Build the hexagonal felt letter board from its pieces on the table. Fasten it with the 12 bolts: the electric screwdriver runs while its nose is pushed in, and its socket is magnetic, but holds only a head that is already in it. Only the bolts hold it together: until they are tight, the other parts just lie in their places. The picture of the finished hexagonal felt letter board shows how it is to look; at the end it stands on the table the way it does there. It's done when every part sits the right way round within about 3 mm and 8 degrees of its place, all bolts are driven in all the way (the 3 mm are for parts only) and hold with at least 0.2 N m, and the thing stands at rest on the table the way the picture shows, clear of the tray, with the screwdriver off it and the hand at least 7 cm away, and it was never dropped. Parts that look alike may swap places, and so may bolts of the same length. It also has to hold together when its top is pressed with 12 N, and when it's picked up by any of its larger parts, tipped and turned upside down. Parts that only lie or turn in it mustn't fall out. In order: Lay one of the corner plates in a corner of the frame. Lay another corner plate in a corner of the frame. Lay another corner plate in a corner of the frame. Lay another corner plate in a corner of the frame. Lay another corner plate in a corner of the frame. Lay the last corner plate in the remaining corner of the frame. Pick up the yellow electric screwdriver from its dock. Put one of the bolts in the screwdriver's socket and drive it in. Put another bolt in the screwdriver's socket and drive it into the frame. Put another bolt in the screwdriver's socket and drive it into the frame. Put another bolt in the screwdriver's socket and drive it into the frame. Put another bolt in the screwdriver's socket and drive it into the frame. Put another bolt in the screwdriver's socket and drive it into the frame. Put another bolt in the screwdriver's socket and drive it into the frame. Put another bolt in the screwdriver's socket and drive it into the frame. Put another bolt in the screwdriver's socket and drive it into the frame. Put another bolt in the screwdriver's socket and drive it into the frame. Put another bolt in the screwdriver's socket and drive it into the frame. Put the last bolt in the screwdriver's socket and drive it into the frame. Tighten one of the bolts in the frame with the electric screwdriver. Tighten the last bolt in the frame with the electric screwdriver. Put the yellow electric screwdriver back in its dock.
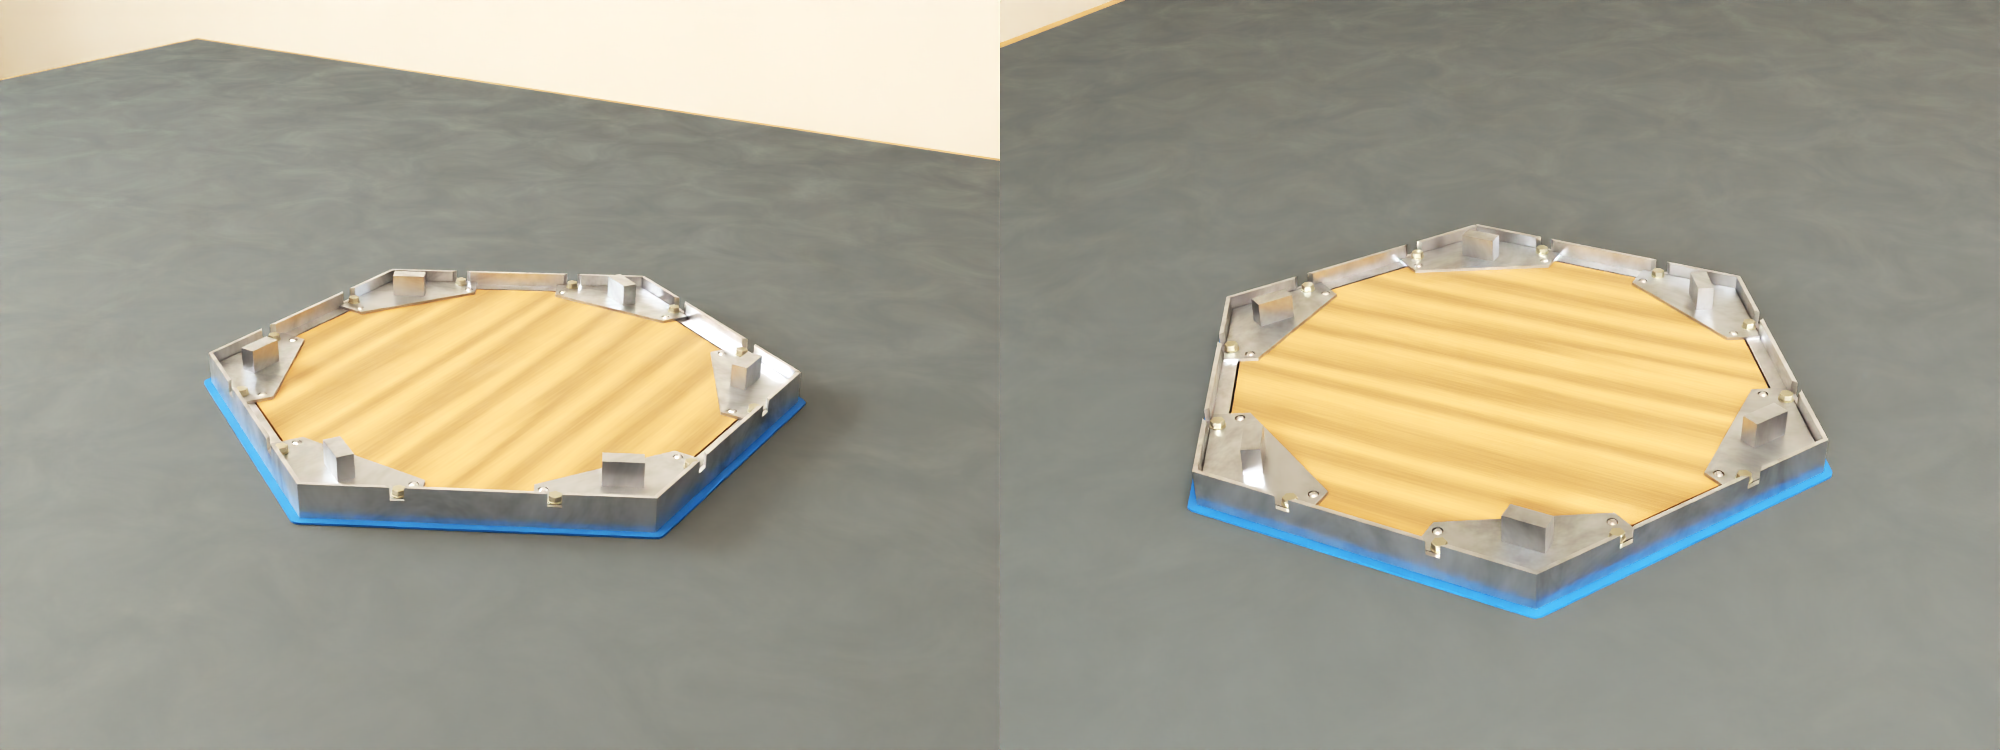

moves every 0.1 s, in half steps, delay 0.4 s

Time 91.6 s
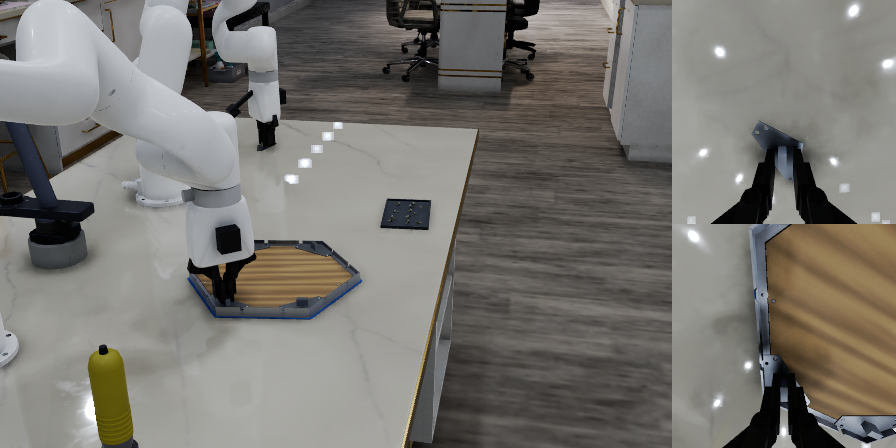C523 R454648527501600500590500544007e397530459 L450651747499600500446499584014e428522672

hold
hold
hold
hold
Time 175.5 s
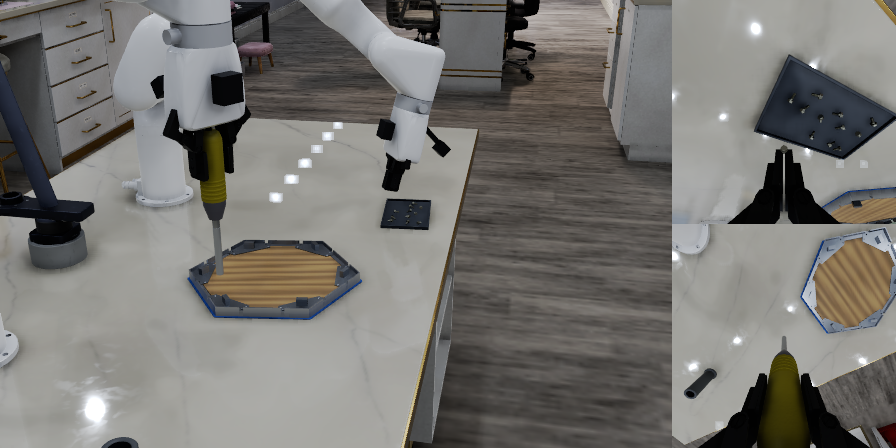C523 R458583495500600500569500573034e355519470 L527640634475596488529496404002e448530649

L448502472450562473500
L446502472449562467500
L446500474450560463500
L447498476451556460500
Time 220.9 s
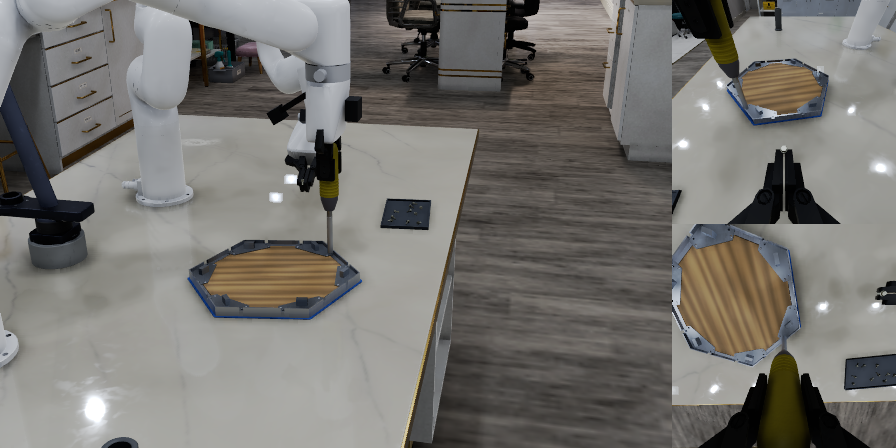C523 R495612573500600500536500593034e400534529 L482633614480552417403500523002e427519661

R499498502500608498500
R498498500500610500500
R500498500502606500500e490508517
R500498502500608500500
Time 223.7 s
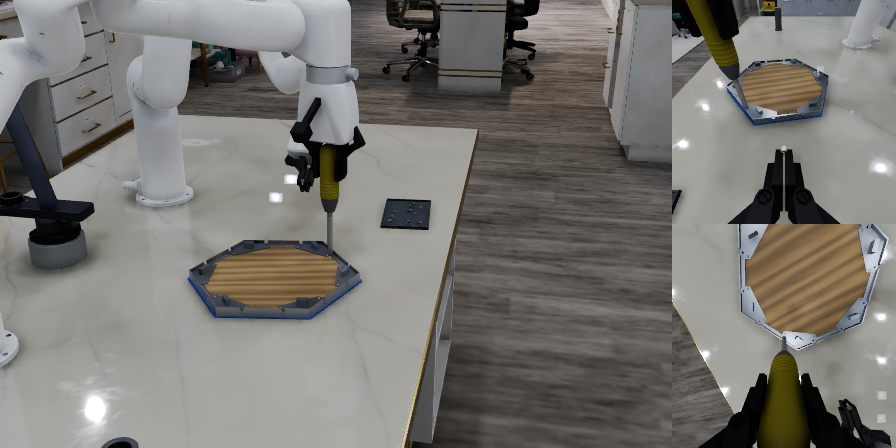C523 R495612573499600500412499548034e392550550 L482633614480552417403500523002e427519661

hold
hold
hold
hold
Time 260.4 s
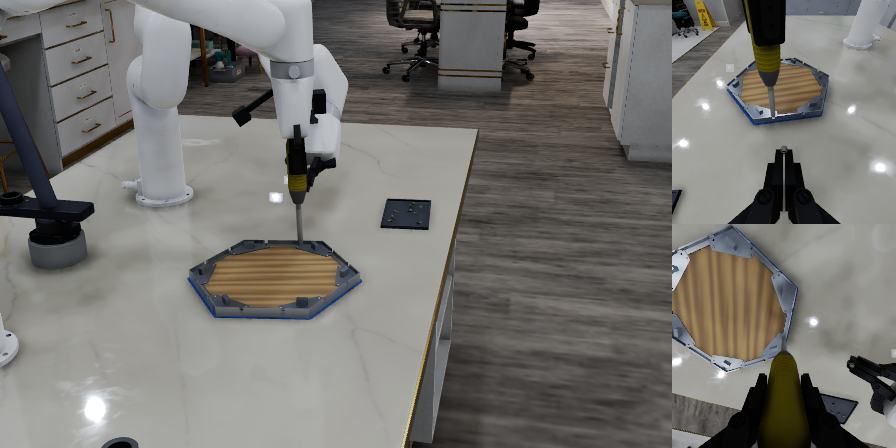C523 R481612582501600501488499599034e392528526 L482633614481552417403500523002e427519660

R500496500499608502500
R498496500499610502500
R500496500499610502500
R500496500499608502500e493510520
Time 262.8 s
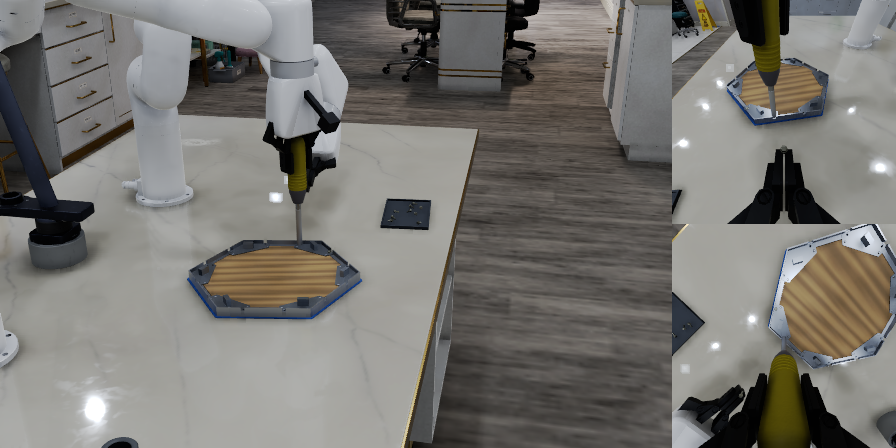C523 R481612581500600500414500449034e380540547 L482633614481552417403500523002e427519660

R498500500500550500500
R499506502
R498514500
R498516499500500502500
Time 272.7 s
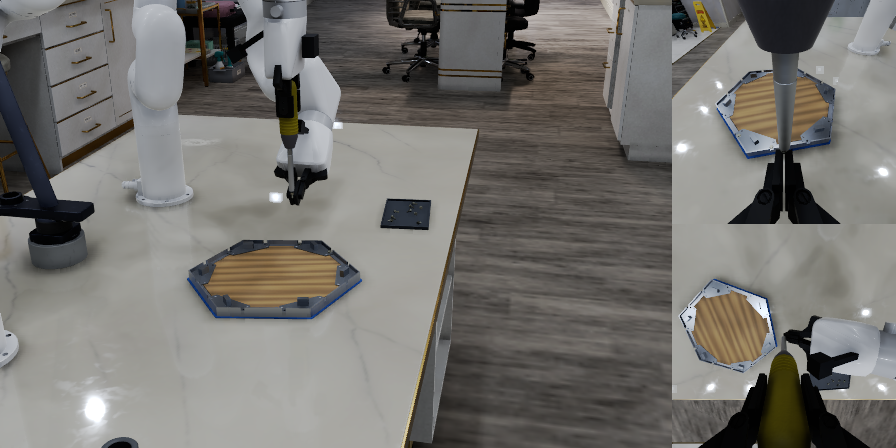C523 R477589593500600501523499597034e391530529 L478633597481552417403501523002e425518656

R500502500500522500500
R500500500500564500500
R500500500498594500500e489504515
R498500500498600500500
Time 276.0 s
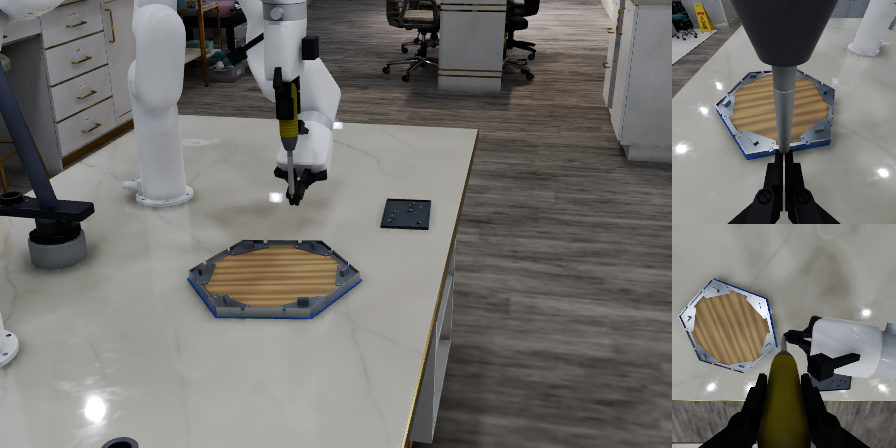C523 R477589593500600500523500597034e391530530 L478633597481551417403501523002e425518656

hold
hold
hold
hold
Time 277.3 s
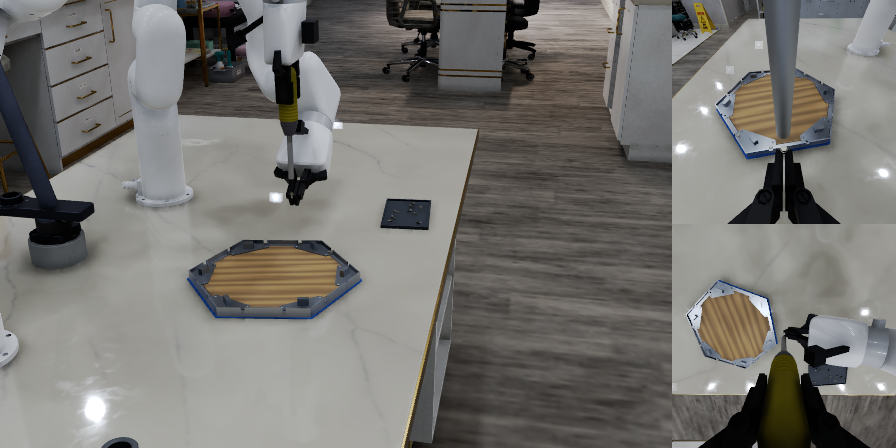C523 R477583593500600501523499597034e392530530 L478633597480551417403501523002e425518656

R500512500
R498506500
hold
hold
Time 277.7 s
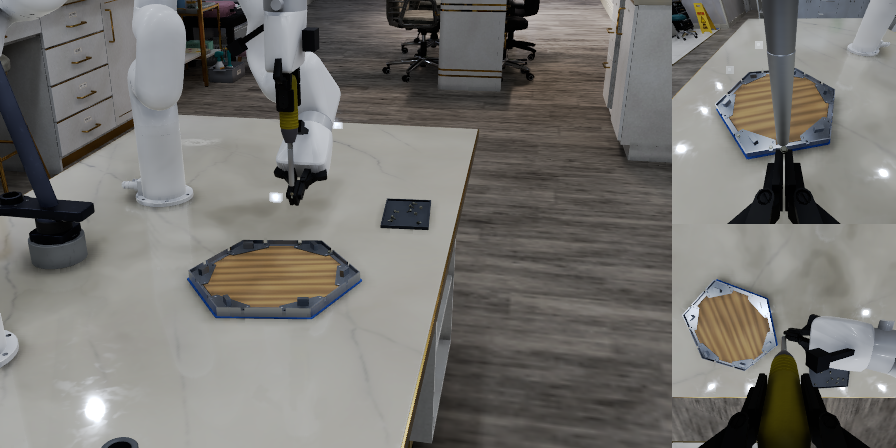C523 R477587593500600500523500597034e392530530 L478633597480551417403501523002e425518656

hold
hold
hold
hold
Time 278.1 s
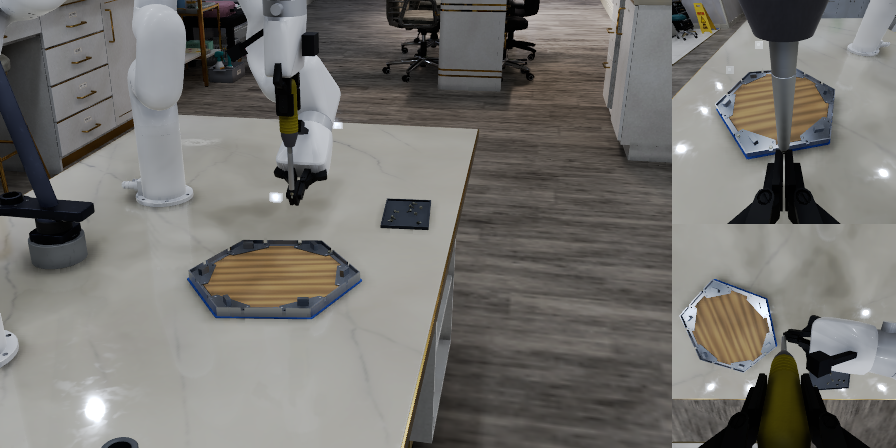C523 R477588593500600501523499597034e392530530 L478633597480551417403501523002e425518656

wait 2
R500500498
R497504497
R498506499
R498504500
R500504500
R500504500500510500500
R500500500500548500500
R500500500500584500500e491504513
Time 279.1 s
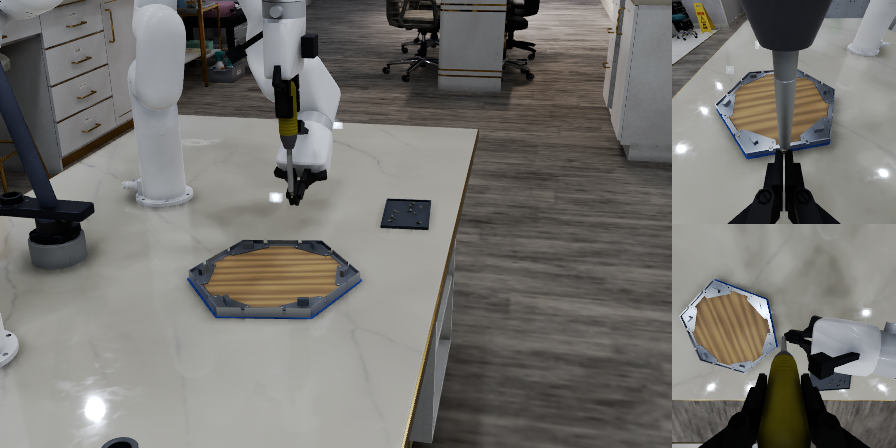C523 R477589593500600501523499597034e391529529 L478633597480551416403501523002e425518656

R500500498500600500500
R500500498498600500500
R500500498498602500500 L502498500
R498500500500586500500
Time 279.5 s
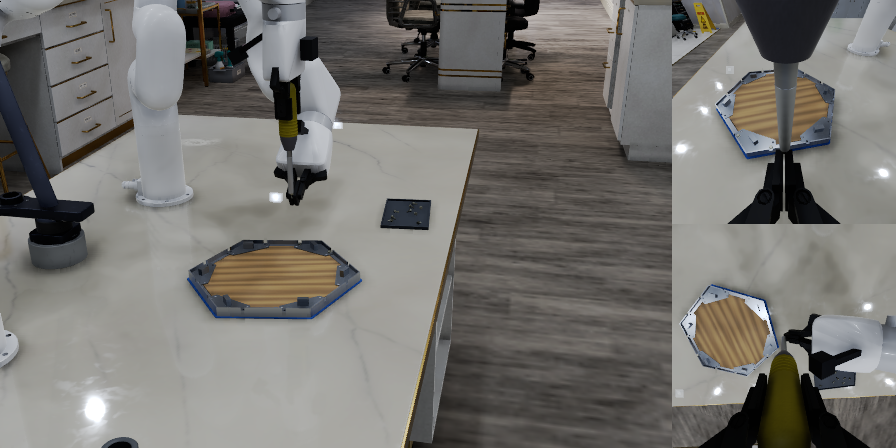C523 R477590593500600501545499589034e390530530 L478633597480551417403500523002e425518656

R498500500500524500500
R500500500500458500500e500500500
R502500500500428500500
R502500500500424500500
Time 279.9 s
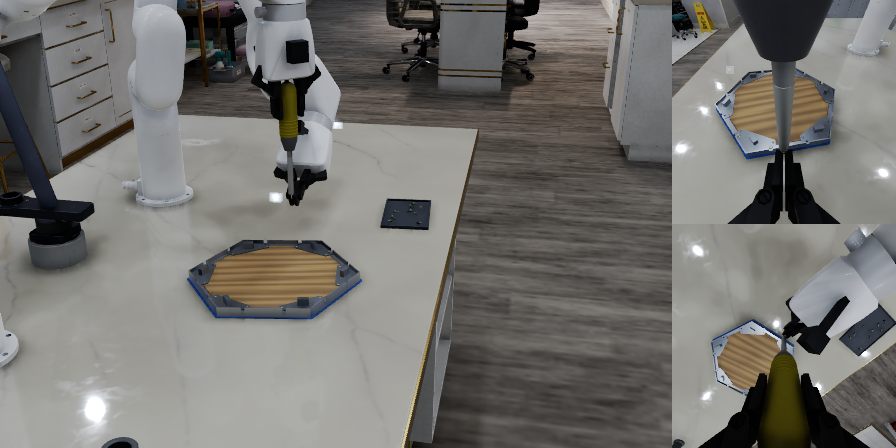C523 R477590593500600500590500543034e389530532 L478633597480552417403500523002e425518656

R500500498500424500500
R500500500500426500500
R500500502500424500500
R500500502500428500500
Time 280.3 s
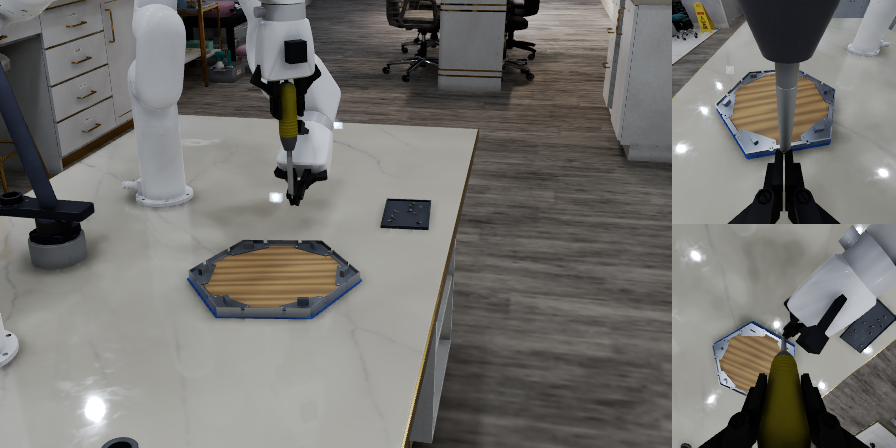C523 R477590593501600500585499553034e389530532 L478633597480552417403500523002e426518656

R500500500500434500500e502500500
R500502500500452500500
R500502500500490500500
R500502500500522500500
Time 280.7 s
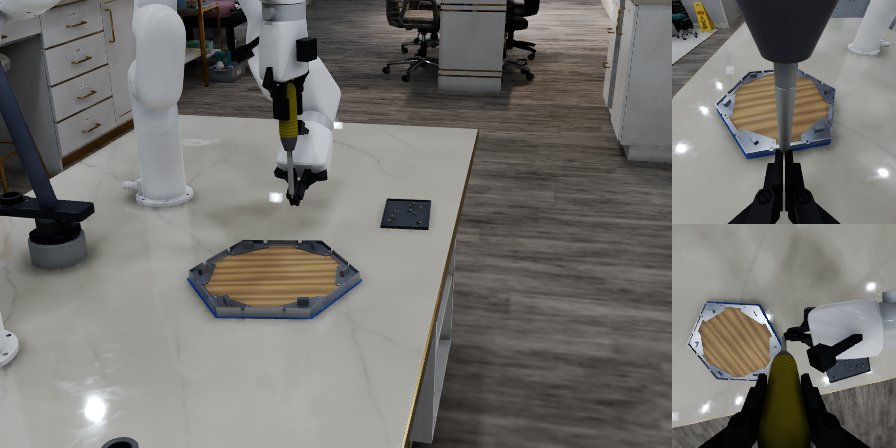C523 R477590593500600500543500590034e391530530 L478633597480552417403501523002e426518656

R500502500500524500500
hold
hold
hold
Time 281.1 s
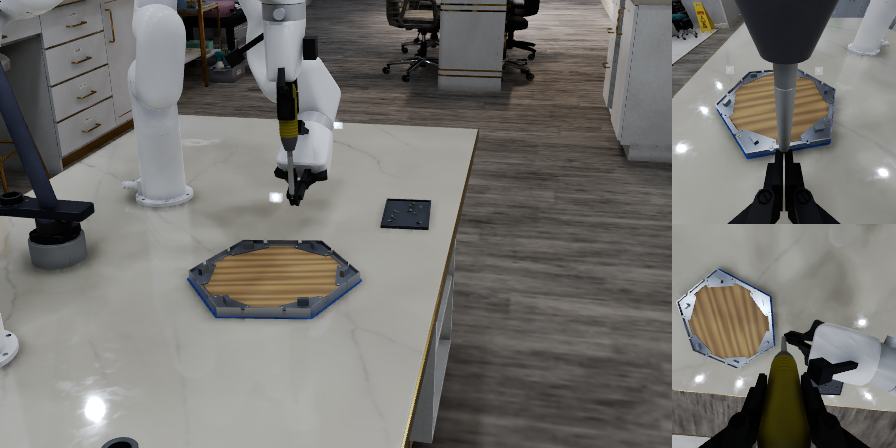C523 R477590593500600501513499599034e391529529 L478633597480552417403501523002e426518656

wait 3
R500498500
R500490500
R500478502
R501464504
R500460502
R500472500 L498502500
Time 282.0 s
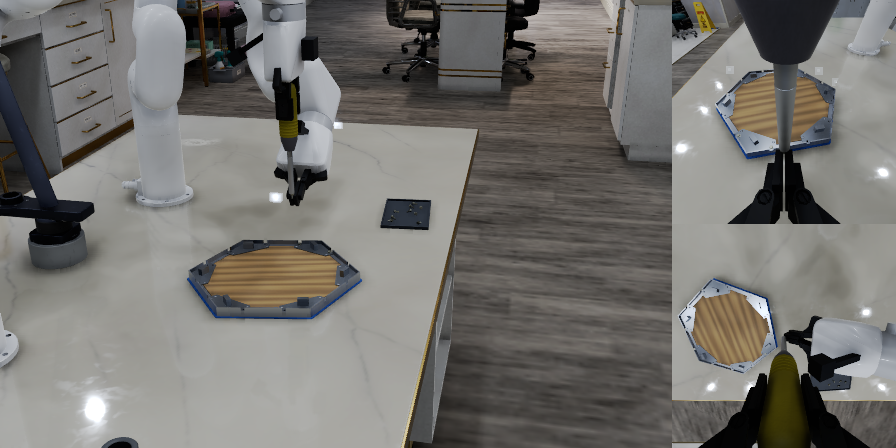C523 R477590593500600500523499597034e391529529 L478633597480552417403500523002e425518656

R500484500
R500492502
hold
hold
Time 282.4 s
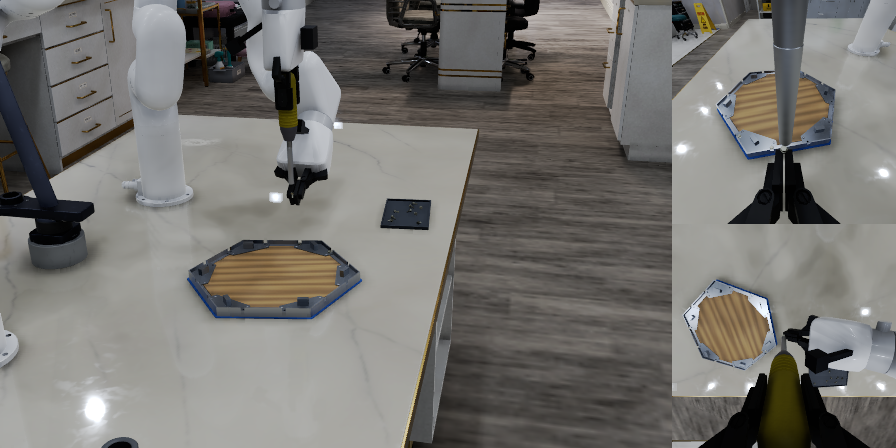C523 R477584593501600500523499597034e392530529 L478633597480551416403501523002e425518656

hold
hold
hold
hold
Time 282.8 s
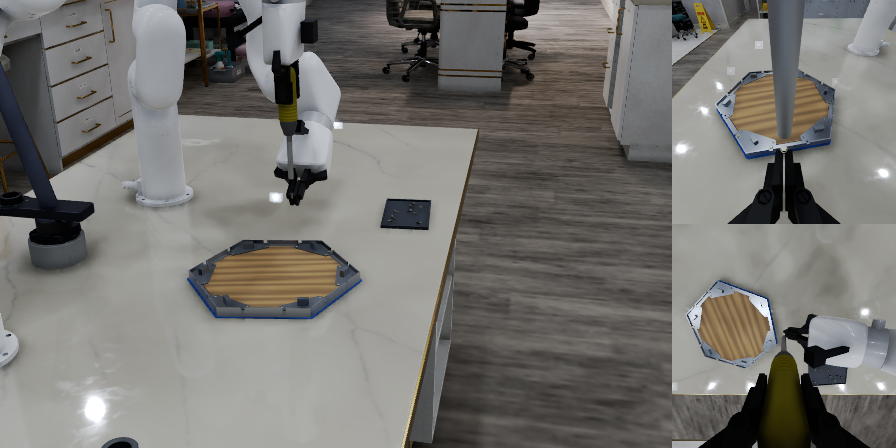C523 R477583593500600500523499597034e392530529 L478633597480551416403501523002e426518656

hold
R500504500
R502516501
R502524501
R502524501
R502512500
R500504500
hold
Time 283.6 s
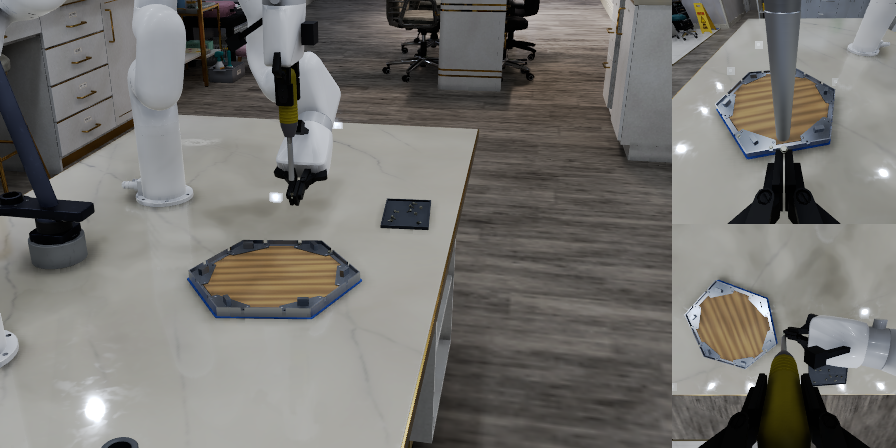C523 R477585593500600500523499597034e392530530 L478633597480551417403501523002e426518656

hold
hold
hold
hold
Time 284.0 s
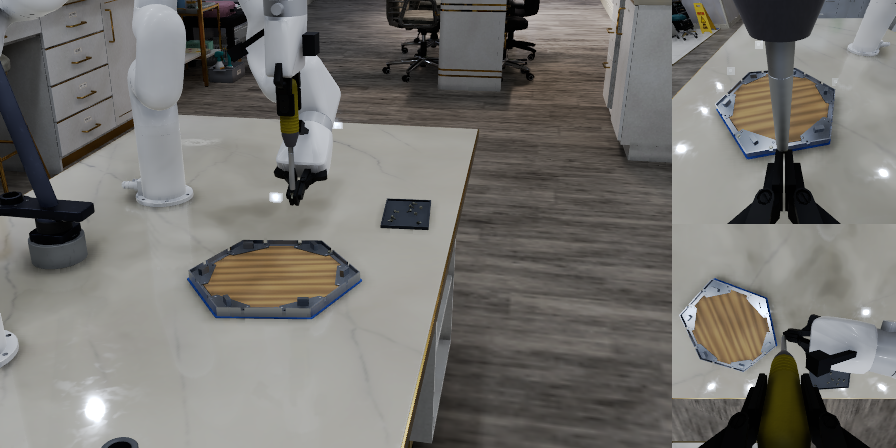C523 R478588593500600501523499597034e392530530 L478633597480551417403501523002e425518656

hold
R500500498
R498504499
R498506500
R496506501
R498504499
R498502499500508500500
R500500498500544500500
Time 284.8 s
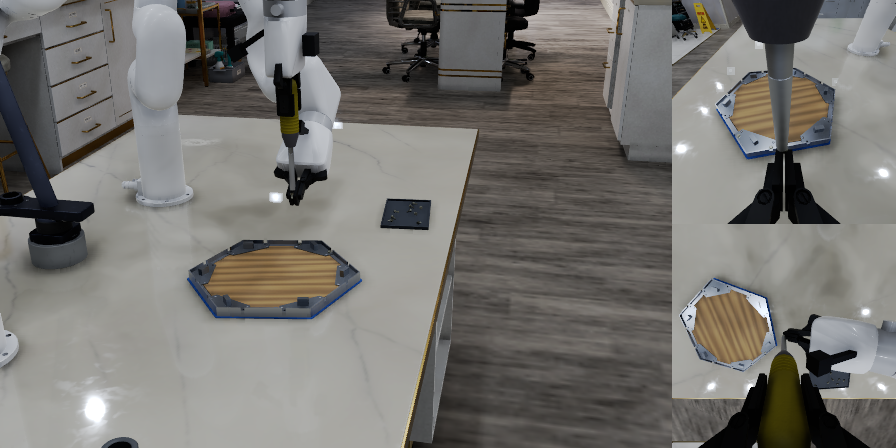C523 R477589593501600501523499597034e392530529 L478633597480551416403501523002e426518656

R501500498500580500500e493506514
R502500500500598500500
R498500500500602500500 L500498500
R500500500500602500500
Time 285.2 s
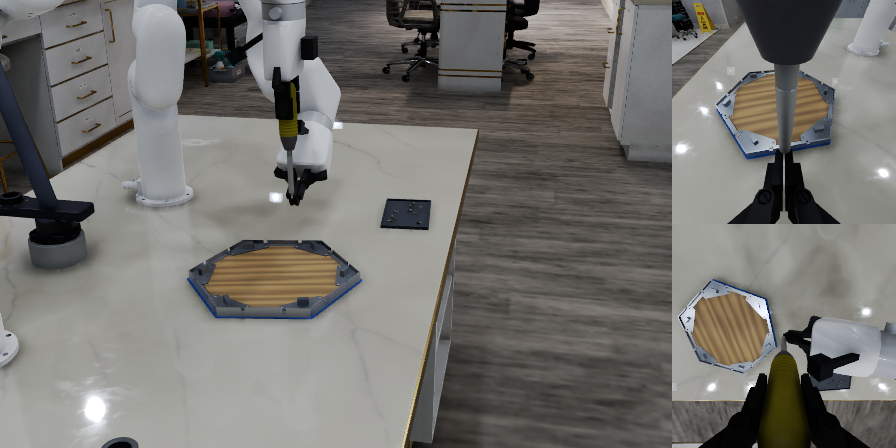C523 R477590593500600501525499597034e391529529 L478633597480551416403501523002e426518656

R500500500500588500500
R500500500499528502500
R500500500500464500500e500502502
R500500500500432500500
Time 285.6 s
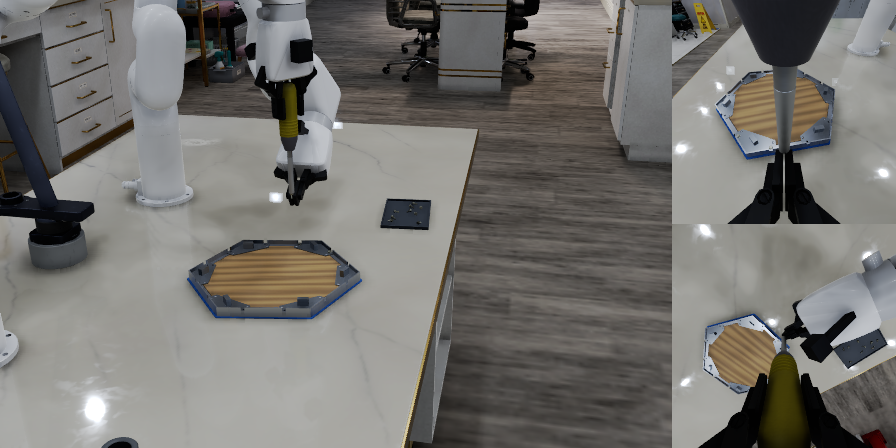C523 R477590593501600500585499552034e389530532 L478633597480552417403500523002e425518656

R500498500500424500500
R500498498500424500500
R500498498500426502500
R500498498500424502500
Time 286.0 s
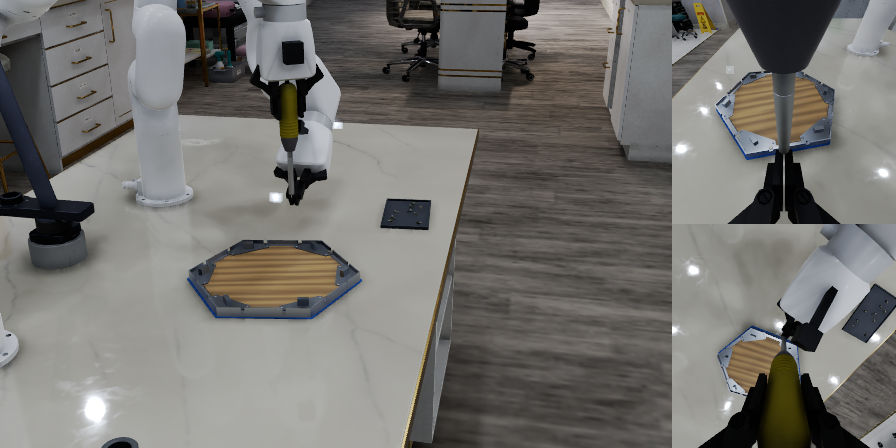C523 R477590593501600500592500539034e389531532 L478633597480552417403501523002e425518656

R498500500498428500500
R498500500498432500500e502500500
R500500500498446500500
R500500500500486502500
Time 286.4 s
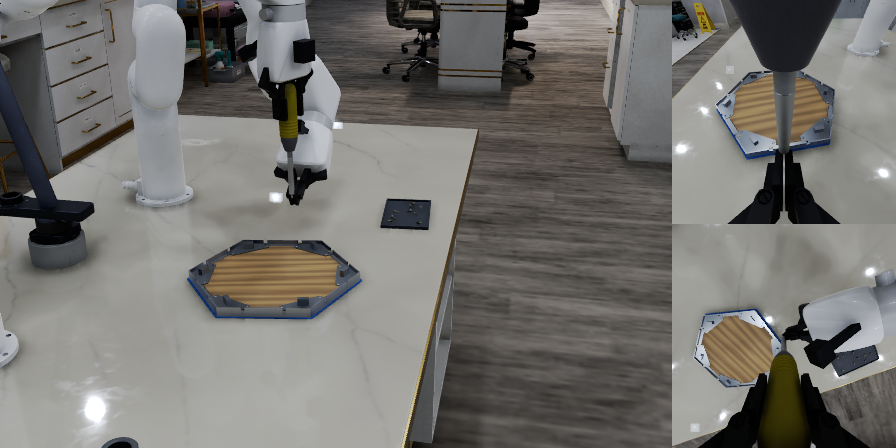C523 R477590593501600501557499583034e390530530 L478633597480551416403501523002e425518656

R500502500500522502500
R500502500500524500500
R500502500498510500500
hold
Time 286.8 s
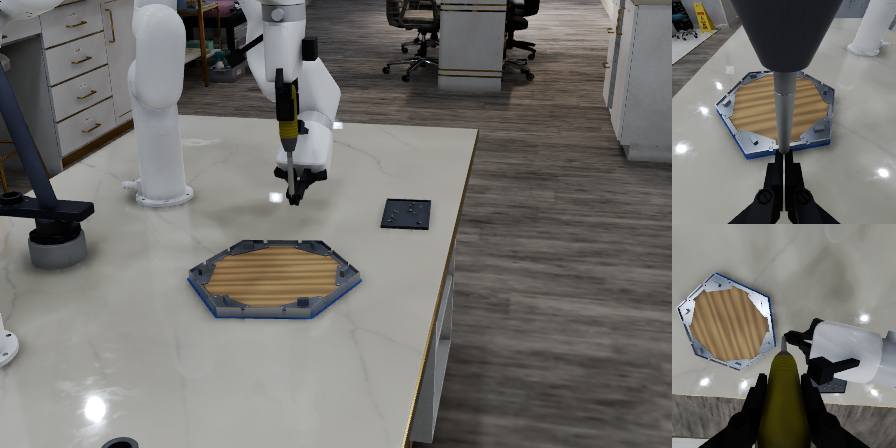C523 R477590593500600500512500599034e391530529 L478633597480552417403501523001e425518656

hold
hold
hold
hold
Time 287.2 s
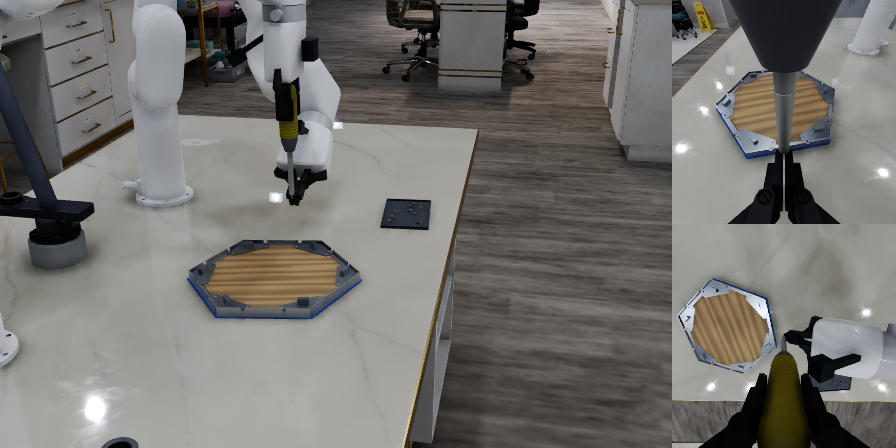C523 R477590593500600500523500597034e391530530 L478633597480552417403500523002e425518656

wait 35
L500500500500500500514
L500500500500500500506
hold
hold
hold
R500494502502500500500
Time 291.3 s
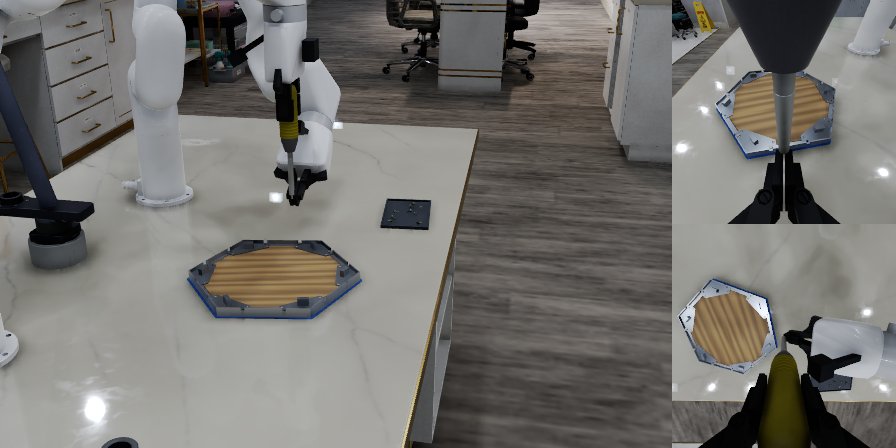C523 R477591593500600500523500597034e391530530 L478634597481552417403501523007e425518656

hold
R500496500 L500500500
hold
hold
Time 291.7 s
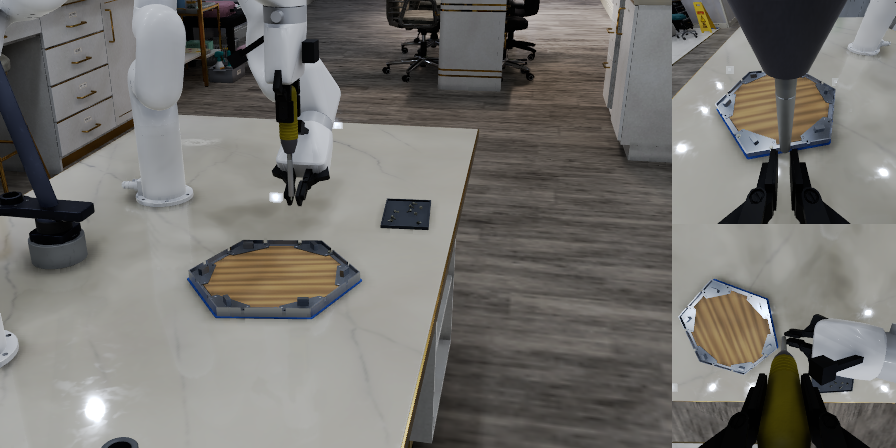C523 R477591593500600500523500597034e392530530 L478633597481552417403501523012e425518656

hold
hold
hold
hold
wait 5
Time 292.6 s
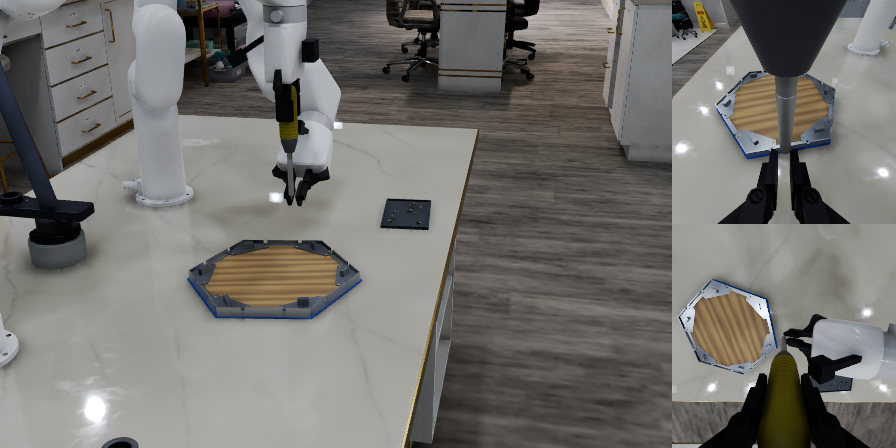C523 R477591593500600500523500597034e391530530 L478633597480552417403501523012e425518656

hold
L501500504
L501498514
R499496496 L508498531
R495494489 L514500550
R491496480500496500500 L528502563507502496500
R485504471500488500500 L555502565519504487500
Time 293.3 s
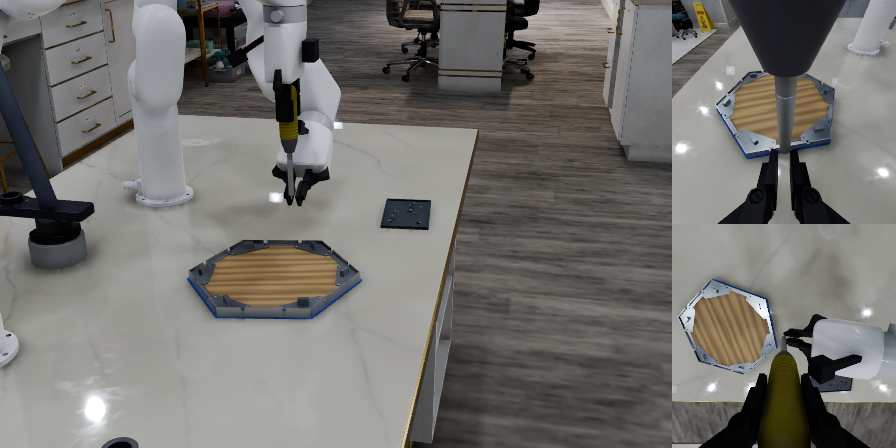C523 R477591593500600500523500597034e391530530 L478633597480552417403500523012e425518656

R477516466500478500500 L578500551533510475496
R467530475500466500500 L591502527546514468500
R461540483500458500500 L598500507555516464500
R461546485500456500500 L608498494561518463500
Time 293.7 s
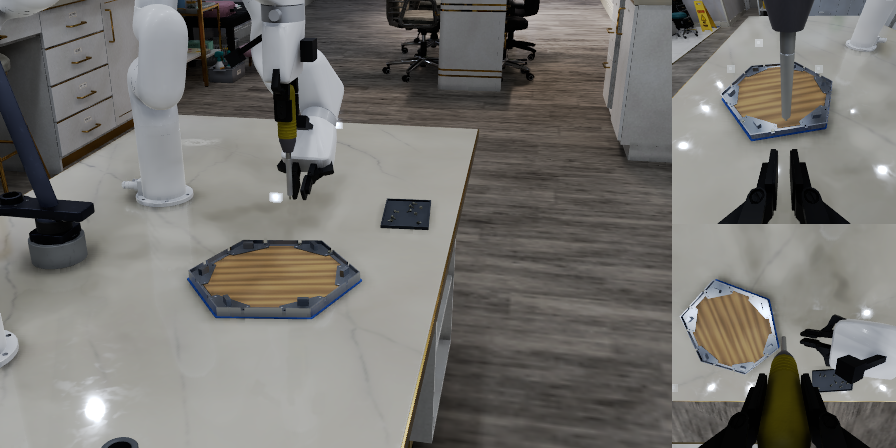C523 R476590591500600500522500598034e390528528 L481634607481553418403501523012e426518658

R472542486500466500500 L607496493559520465500
R480544493500478500500 L603492493560522467500
R487540497500488500500 L602488498560520469500
R496528499 L604488495563522472500
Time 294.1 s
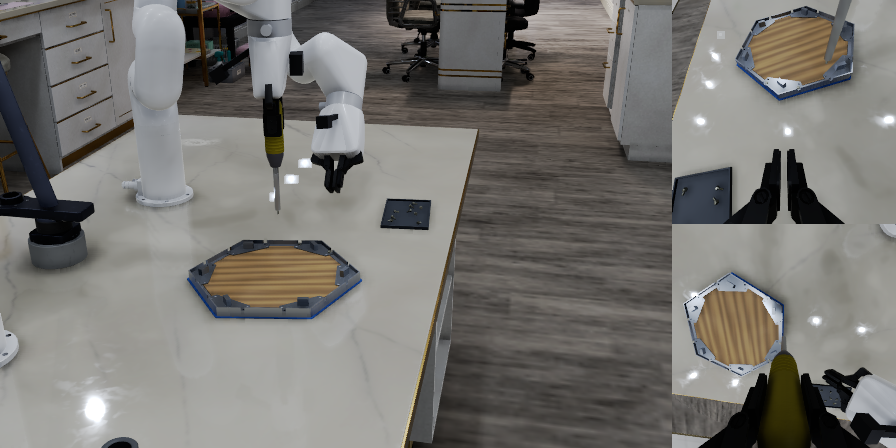C523 R470597585500600500499500600034e385523521 L499634614488579439407512534006e426518656

R500516500 L600498496560522475500
L587514495553518481500
L567534498542514486500
R502496500 L540546496527510491500
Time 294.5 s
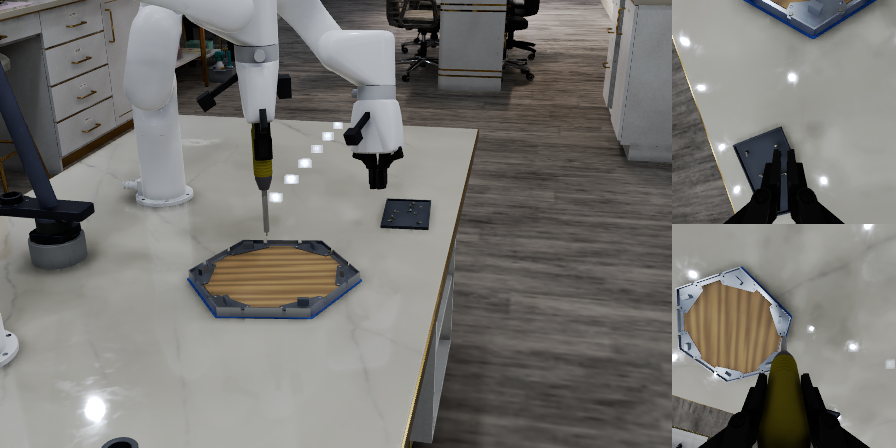C523 R465606583500600500480500598034e383521518 L521633614503598479417514553006e432521652

L518548500515504494500
L508536500
L503522497
L502506501
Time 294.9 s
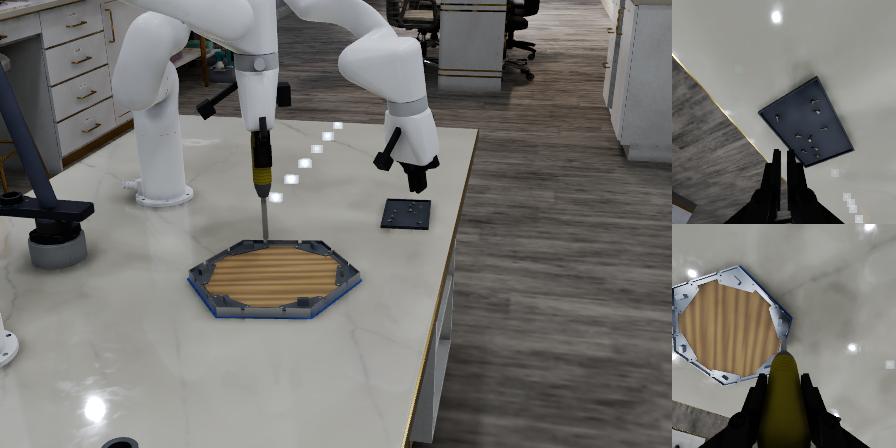C523 R465609583500600500480500598034e384522519 L539636613515598514426502567006e445529644

hold
hold
hold
hold
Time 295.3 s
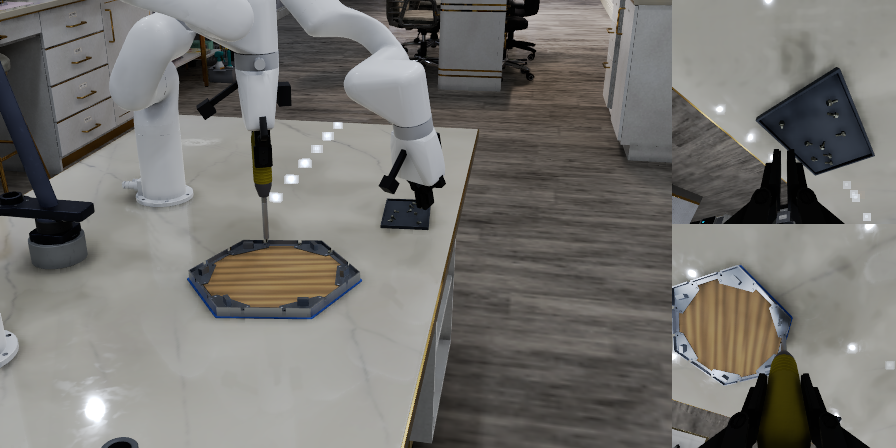C523 R465609583500600501480500598034e384522519 L542643614518596521427499568006e449533641

hold
hold
hold
hold
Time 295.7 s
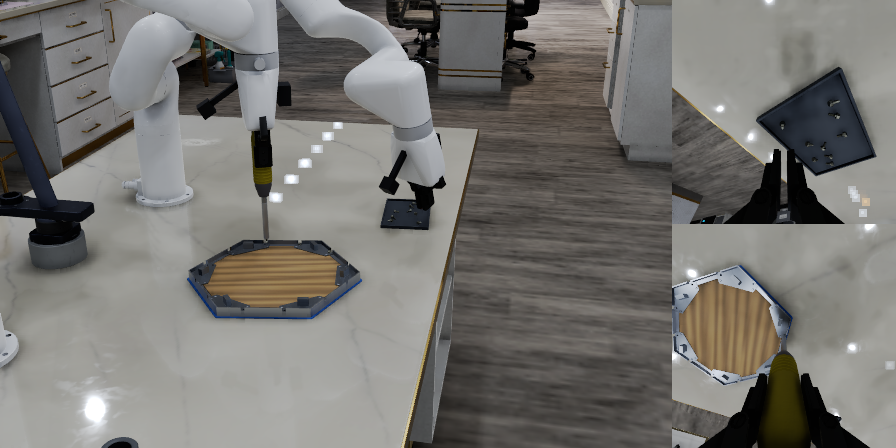C523 R465609583500600501480500598034e384522519 L542644613518596520427499569006e449533641

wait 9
R500500500 L500504498
R498502499 L497510497500502500500
R496502499e493500504 L494518493500504500500
R496502501 L492524492500504500500
L492526494
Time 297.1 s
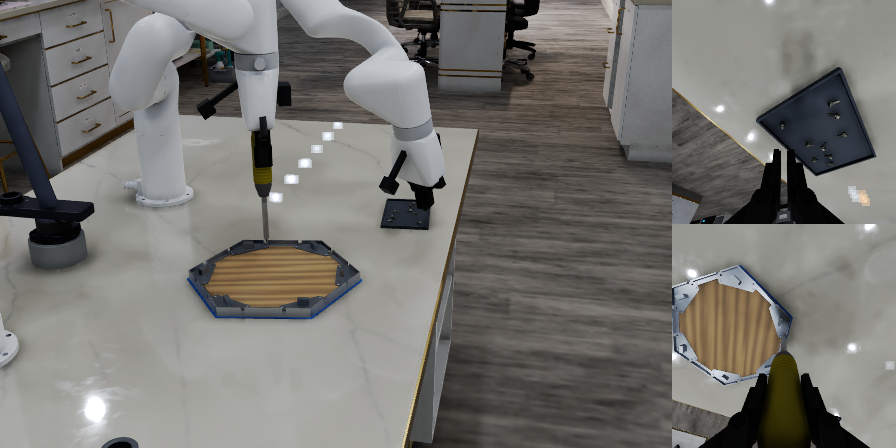C523 R465609583500600501480500598034e384522519 L542644613518596520427499569006e449533641

L495518497500502500500
R498500500 L500510500
R498502500 L500510498
L500510500
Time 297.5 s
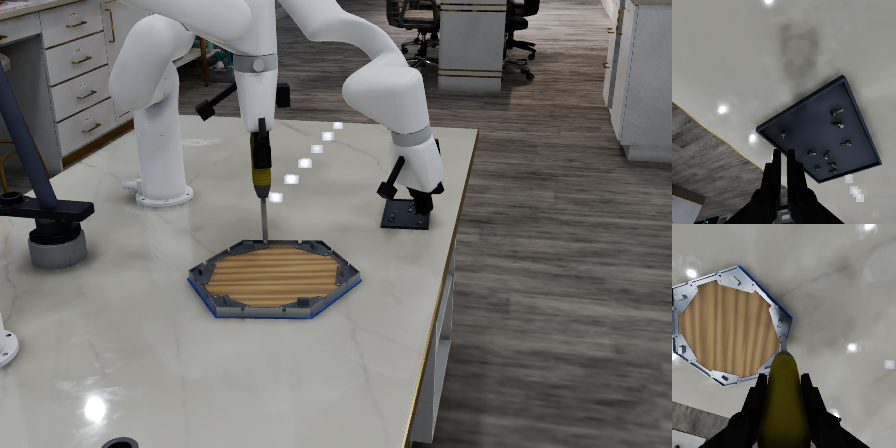C523 R464609583500600501480499598034e383522520 L541648612518596520429499570006e451534640

hold
hold
hold
hold
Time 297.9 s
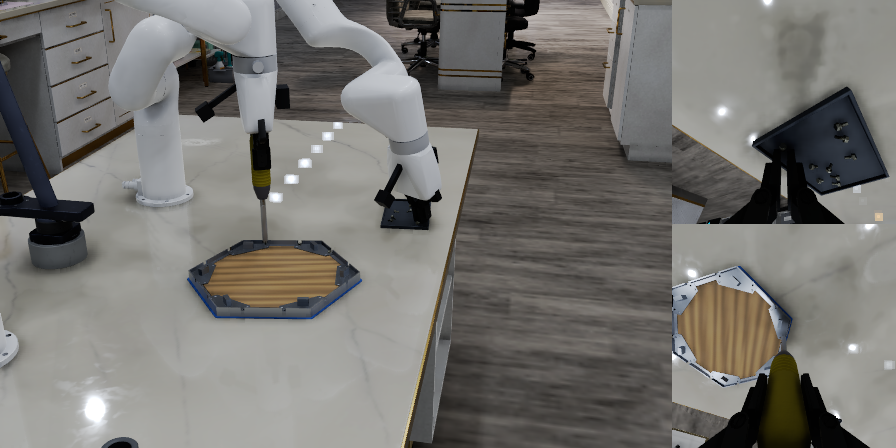C523 R464610583500600500480500598034e383522520 L541650612519596520429499571006e451535640

hold
hold
hold
hold
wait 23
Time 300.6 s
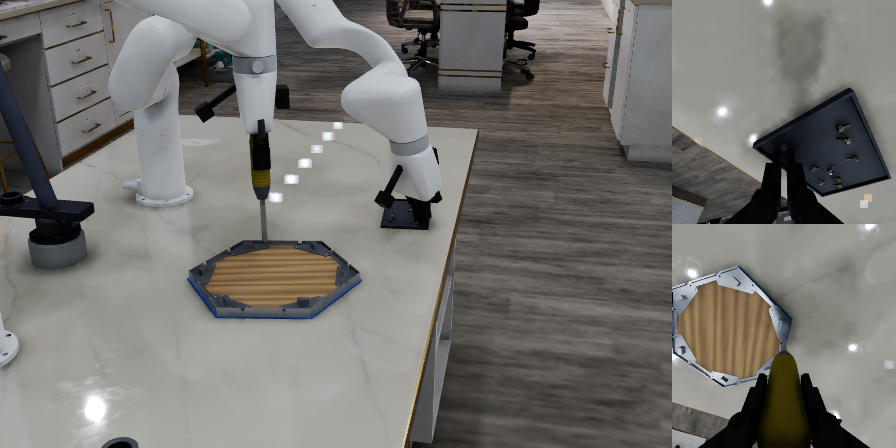C523 R464610583500600500480500598034e383522519 L541650612519596520429499571005e451535640

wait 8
L499502502500500500495
R500498500
R500494502
hold
R500496502 L500502500
